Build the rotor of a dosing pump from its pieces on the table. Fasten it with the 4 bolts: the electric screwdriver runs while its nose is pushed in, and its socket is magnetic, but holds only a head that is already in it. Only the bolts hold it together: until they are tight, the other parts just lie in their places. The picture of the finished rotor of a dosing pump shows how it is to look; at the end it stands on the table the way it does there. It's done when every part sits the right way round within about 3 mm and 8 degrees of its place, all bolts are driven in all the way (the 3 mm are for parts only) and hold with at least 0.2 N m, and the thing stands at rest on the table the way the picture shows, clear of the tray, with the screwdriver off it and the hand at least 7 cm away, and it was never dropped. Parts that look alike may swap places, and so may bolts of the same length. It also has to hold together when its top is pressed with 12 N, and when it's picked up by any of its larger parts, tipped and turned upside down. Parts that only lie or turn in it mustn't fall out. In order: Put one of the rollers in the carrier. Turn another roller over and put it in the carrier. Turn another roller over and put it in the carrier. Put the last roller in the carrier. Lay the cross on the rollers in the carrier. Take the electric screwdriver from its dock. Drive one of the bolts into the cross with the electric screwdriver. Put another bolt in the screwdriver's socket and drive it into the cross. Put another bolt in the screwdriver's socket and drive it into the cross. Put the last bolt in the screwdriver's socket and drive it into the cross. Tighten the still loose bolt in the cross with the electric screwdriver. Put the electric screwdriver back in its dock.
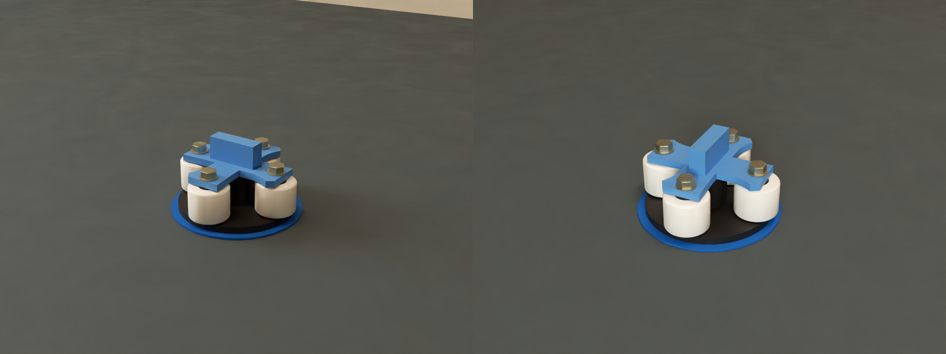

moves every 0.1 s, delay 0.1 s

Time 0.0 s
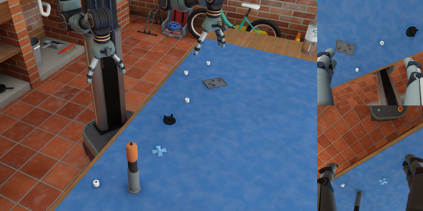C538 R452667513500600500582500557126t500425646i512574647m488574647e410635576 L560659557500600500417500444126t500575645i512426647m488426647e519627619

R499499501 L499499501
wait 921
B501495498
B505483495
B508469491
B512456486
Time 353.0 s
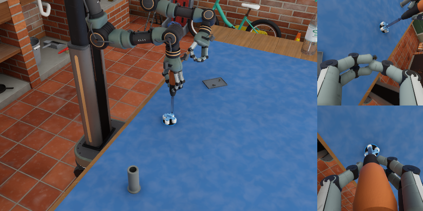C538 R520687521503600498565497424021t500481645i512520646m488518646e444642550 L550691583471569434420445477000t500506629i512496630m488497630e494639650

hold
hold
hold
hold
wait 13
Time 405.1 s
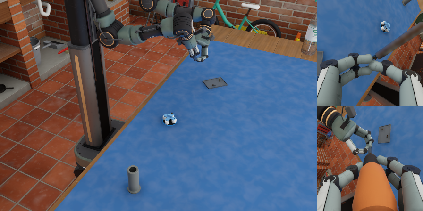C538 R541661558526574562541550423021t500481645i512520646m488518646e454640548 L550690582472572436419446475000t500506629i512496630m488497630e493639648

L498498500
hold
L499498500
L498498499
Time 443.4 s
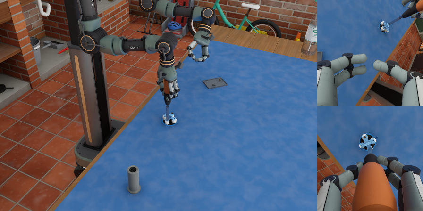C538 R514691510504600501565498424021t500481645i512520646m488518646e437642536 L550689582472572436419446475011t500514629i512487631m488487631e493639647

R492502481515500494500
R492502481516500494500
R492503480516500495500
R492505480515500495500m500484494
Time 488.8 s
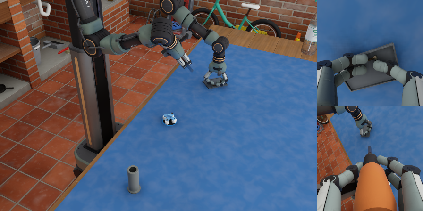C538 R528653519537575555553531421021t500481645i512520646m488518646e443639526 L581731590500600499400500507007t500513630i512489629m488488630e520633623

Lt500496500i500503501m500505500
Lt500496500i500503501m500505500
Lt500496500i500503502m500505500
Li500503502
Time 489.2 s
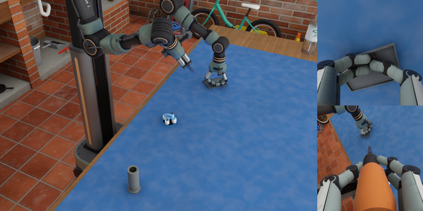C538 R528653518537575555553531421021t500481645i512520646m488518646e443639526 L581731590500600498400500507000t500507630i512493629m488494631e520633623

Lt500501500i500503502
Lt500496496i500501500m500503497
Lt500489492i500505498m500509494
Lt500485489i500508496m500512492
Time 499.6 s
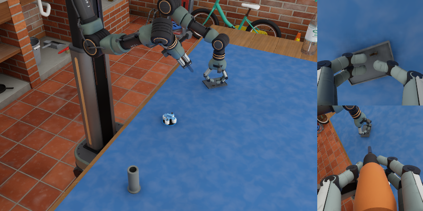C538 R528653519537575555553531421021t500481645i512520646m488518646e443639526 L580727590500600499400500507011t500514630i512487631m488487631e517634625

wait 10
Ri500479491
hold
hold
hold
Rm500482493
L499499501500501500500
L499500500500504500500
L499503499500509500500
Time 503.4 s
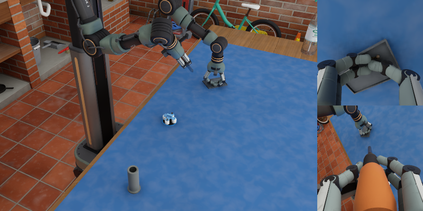C538 R528653519537575555553531421021t500481645i512520646m488518646e443639526 L579731591500600499403501524000t500505629i512494629m488496630e518634624

Lt500491494i500505497m500508496
Lt500487490i500509494m500512493
L496500502t500487491m500511493
L496496502t500489492
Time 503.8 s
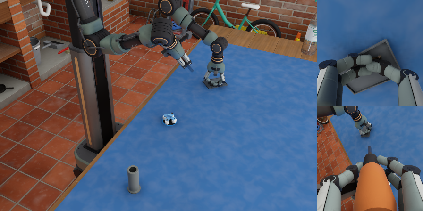C538 R528653518537575555553531421021t500481645i512520646m488518646e443639526 L579732591500600499403501524000t500502627i512496628m488498629e518634624

L497493501t500492495i500506498m500508496
L498491500t500494496i500505498m500506496
L499491500t500494496i500504498
L499492501t500495497i500503499m500505497
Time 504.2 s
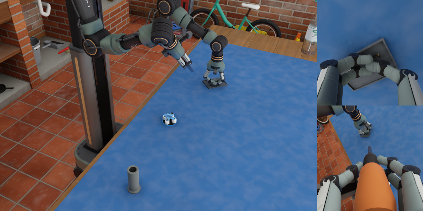C538 R528653519537575555553531421021t500481645i512520646m488518646e443639526 L578729591500600499403500524000t500502627i512496628m488498629e516635625

L499494501i500504499
L499497501i500504498
Lt500496497i500503498m500504497
Li500503499m500504498
Li500503499
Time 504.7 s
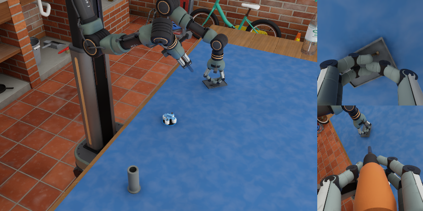C538 R528653519537575555553531421021t500481645i512520646m488518646e443639526 L578728591499600499403500524000t500502628i512496629m488497630e515635626

Lt500495496i500504498m500505497
Lt500496497i500503498
hold
Lt500495497i500504498
Lt500495496
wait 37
Lt500500498i500500499m500501498
Lt500507501i500494501m500494500
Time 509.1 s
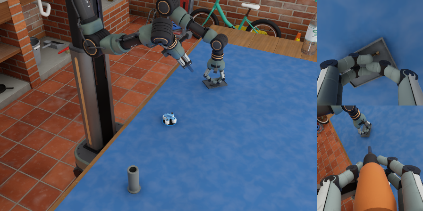C538 R528653519537575555553531421021t500481645i512520646m488518646e443639526 L578728591500600499403500524000t500502628i512496629m488497630e515635626

Lt500512502i500491502m500490501
Li500491502m500490501
hold
hold
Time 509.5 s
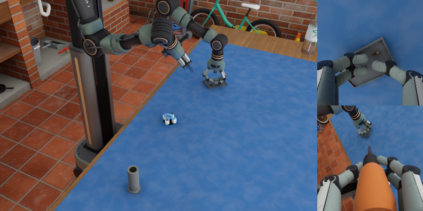C538 R528653519537575555553531421021t500481645i512520646m488518646e443639526 L578728591500600499403500524008t500513629i512488630m488489630e515635626

hold
hold
hold
hold
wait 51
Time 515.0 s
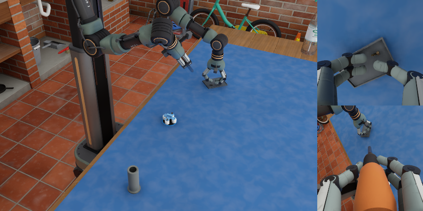C538 R528653519537575555553531421021t500481645i512520646m488518646e443639526 L578728591500600499403500524011t500514630i512486631m488487630e515635626

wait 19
Ri500479492 L498499500501505498500
L497499499502512495500
L496500499503519493500
L495500499504524491500
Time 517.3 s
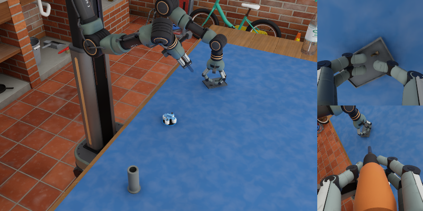C538 R528653519537575555553531421021t500481645i512520646m488518646e443639526 L578728591503600500405502532011t500514630i512486631m488487630e513636626

L495502499504523491500
L496504500504518493500
L498506500502509496500
L499508500t500496500i500503500m500503500
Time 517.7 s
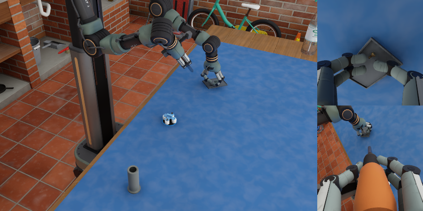C538 R528653519537575555553531421021t500481645i512520646m488518646e443639526 L577729590515599503420510559011t500514630i512486631m488486630e506639626

L499506501t500494500i500505500m500505500
L499501501500500500500
L498501501t500496500i500504501m500505500
Lt500497500i500504500m500505500
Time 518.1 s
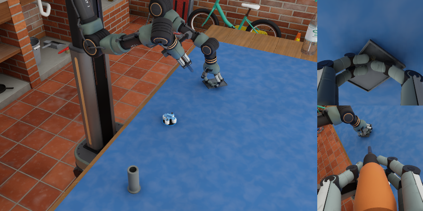C538 R528653518537575555553531421021t500481645i512520646m488518646e443639526 L577731590516599503422511562002t500509629i512491630m488490630e507638625

Lt500497500i500504500m500505500
Lt500497498i500503499m500503498
Lt500497498i500503499m500503498
Lt500498499m500501499
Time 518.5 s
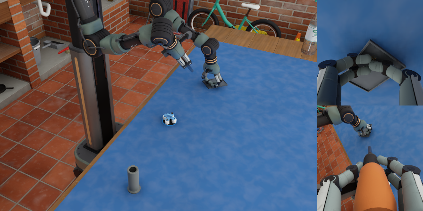C538 R528653518537575555553531421021t500481645i512520646m488518646e443639526 L577731590516599503422511562000t500506629i512494630m488495630e507638625

Li500502500
hold
L498498502
L498495502
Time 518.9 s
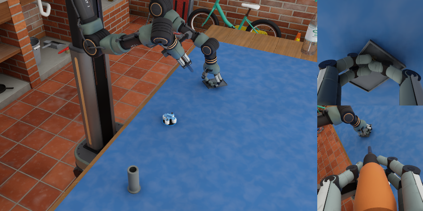C538 R528653518537575555553531421021t500481645i512520646m488518646e443639526 L577731590516599503422511562000t500506629i512494630m488495630e507638625

L499492501m500501500
L499491501
L499491501i500502499
L499492501t500498499
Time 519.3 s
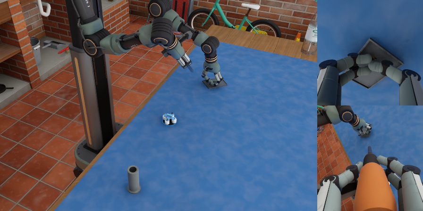C538 R528653518537575555553531421021t500481645i512520646m488518646e443639526 L577729590516599504422510562000t500506629i512495630m488495630e505639626

hold
hold
L500499500m500502499
L500498500
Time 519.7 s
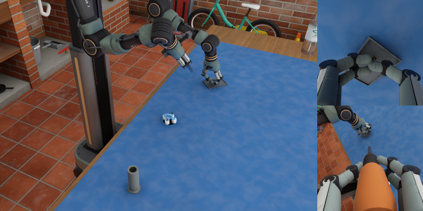C538 R528653519537575555553531421021t500481645i512520646m488518646e443639526 L577727590516599504422510562000t500506629i512495630m488495630e505639627

hold
hold
hold
hold
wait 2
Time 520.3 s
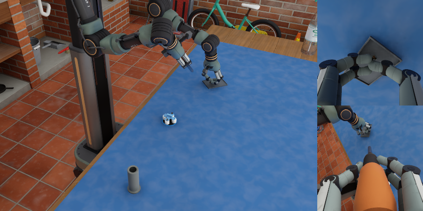C538 R528653519537575555553531421021t500481645i512520646m488518646e443639526 L577727590516599504422510562000t500506629i512495630m488496630e505639627

hold
hold
hold
hold
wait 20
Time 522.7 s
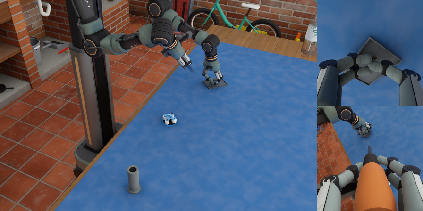C538 R528653519537575555553531421021t500481645i512520646m488518646e443639526 L577727590516599504422510562000t500506629i512495630m488496630e505639627

hold
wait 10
L499495500
L499488500
L497477497499498502500
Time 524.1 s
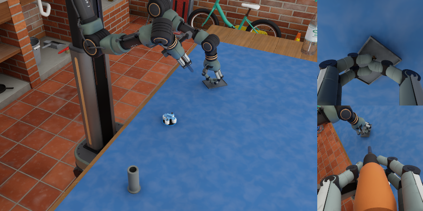C538 R528653518537575555553531421021t500481645i512520646m488518646e443639526 L577726590516599504422510562000t500506629i512495630m488496630e505639627

L494465492497495505500
L488461483494489510500
L481463474491483515500
L476467467489479520500
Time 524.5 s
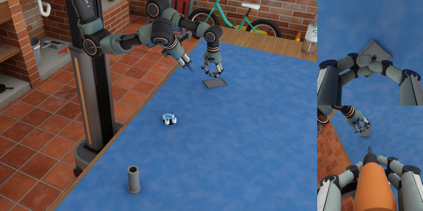C538 R528653519537575555553531421021t500481645i512520646m488518646e443639526 L573712585506600499415506552000t500506629i512495630m488496630e503640627

L475470465487477522500
L474469464487476523500
R499498501 L473469465487476522500
L473470465487477522500
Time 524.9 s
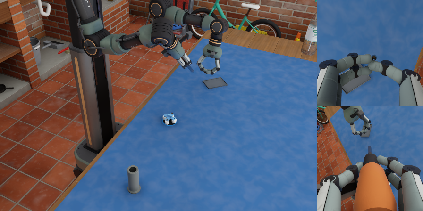C538 R528653518537575555553531421021t500481645i512520646m488518646e443639526 L562700570479596479404484522000t500506629i512495630m488496630e507638624

L472472465486477522500
L473476466487478521500
L474486468489481518500
L480496474493487512500
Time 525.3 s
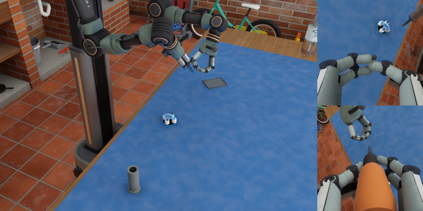C538 R528653519537575555553531421021t500481645i512520646m488518646e443639526 L551689555464581454409458497000t500506629i512495630m488496630e505638624

L485505482496493506500
L491507491498498502500
hold
hold
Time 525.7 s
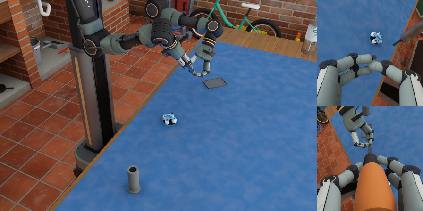C538 R528653518537575555553531421021t500481645i512520646m488518646e443639526 L546691548462575446414450491000t500506629i512495630m488496630e502639622

hold
hold
hold
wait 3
B498502507
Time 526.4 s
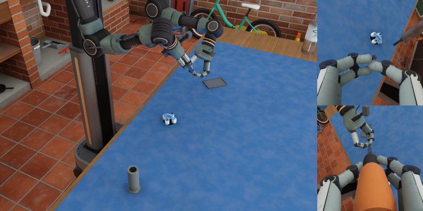C538 R528653518537575555553531421021t500481645i512520646m488518646e443639526 L546691548462575446414450492000t500506629i512495630m488496630e502639622

B493507523
B487514541
B484518553
B483518555
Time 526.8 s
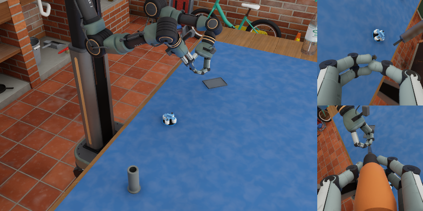C538 R532654526534574557558532425021t500481645i512520646m488518646e447639530 L548691557465576445414450486000t500506629i512495630m488496630e499639629

B484516550
B489511534
L499499495 B496505515
hold
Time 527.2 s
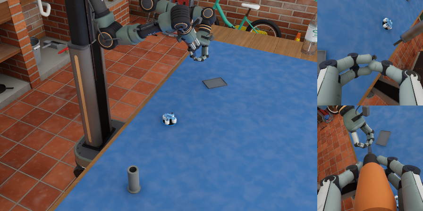C538 R539653553526575561568531433021t500481645i512520646m488518646e454639541 L550690585473575439417450475000t500506629i512495630m488496630e492639647

hold
hold
hold
hold
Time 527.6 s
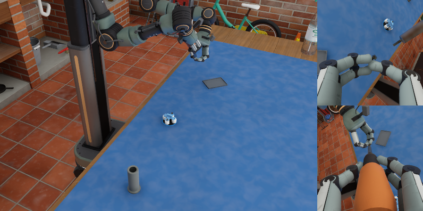C538 R540654550525575561568532434021t500481645i512520646m488518646e455639541 L551691582473575440417450474000t500506629i512495630m488496630e493639647

hold
hold
hold
hold
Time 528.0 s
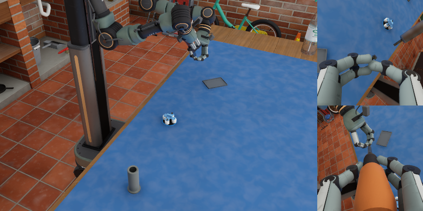C538 R539653552525575561568531434021t500481645i512520646m488518646e455639541 L550691584474575439417450474000t500506629i512495630m488496630e492639647

hold
hold
hold
hold
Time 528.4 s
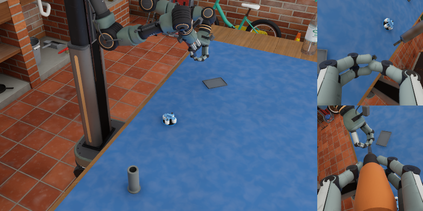C538 R539653551525575561568531434021t500481645i512520646m488518646e455639541 L551691584474575440417450474000t500506629i512495630m488496630e492639647

hold
hold
hold
hold
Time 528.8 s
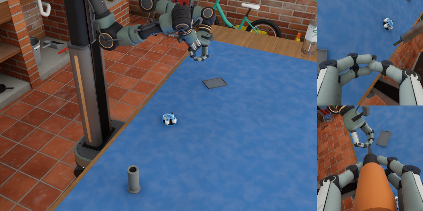C538 R539653551525575561568531434021t500481645i512520646m488518646e455639541 L551691583474575440417450474000t500506629i512495630m488496630e492639647

hold
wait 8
Li500503499
hold
hold
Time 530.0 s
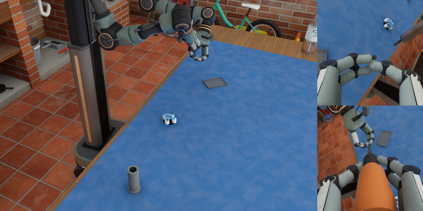C538 R539653551525575561568531434021t500481645i512520646m488518646e455639541 L551691584474575440417450474000t500506629i512495630m488496630e492639647

hold
hold
Ri500479491
hold
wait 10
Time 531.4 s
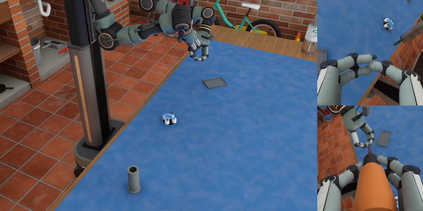C538 R539653551525575561568531434021t500481645i512520646m488518646e455639541 L551691584474575440417450474000t500506629i512495630m488496630e492639647

hold
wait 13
R498499500
R493504494496500501500
R486511486490500504500
